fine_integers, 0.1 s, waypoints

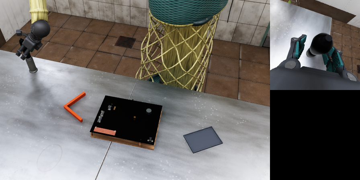R 751 -490 896, 22 -62 -76, -94 -34 0, 62. Base. Camera 1247 662 1762, -54 -43 -73, -62 78 0
75109,-48958,89636,21420,-15051,7938,6235,0,0,0

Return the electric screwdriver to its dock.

74902,-48557,89680,21488,-15123,7904,6272,3,0,-7
